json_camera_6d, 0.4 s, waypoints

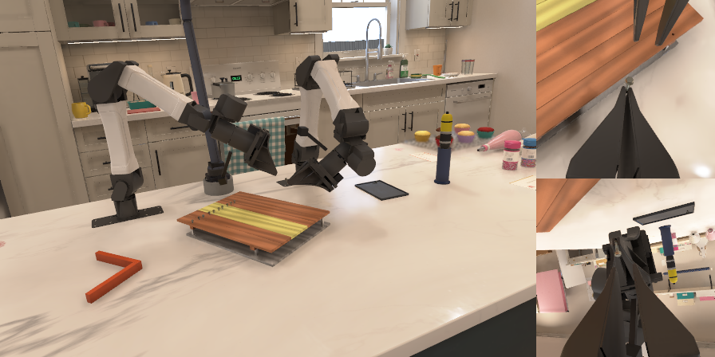R 13 -19 1030, 89 41 19, -7 -29 95, 14. L 64 6 1033, -73 67 12, -8 -26 96, 2. Camera 412, -7 -95 -30
{"right": {"position": [0.013, -0.019, 1.030], "rotation": [-0.443, 0.865, 0.235, -0.069, -0.295, 0.953], "gripper": 0.014}, "left": {"position": [0.064, 0.006, 1.033], "rotation": [-0.676, -0.695, -0.244, -0.077, -0.263, 0.962], "gripper": 0.002}}

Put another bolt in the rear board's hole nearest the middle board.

{"right": {"position": [0.013, -0.019, 1.030], "rotation": [-0.444, 0.865, 0.235, -0.069, -0.294, 0.953], "gripper": 0.014}, "left": {"position": [0.044, -0.003, 1.035], "rotation": [-0.620, -0.737, -0.269, -0.067, -0.291, 0.954], "gripper": 0.000}}
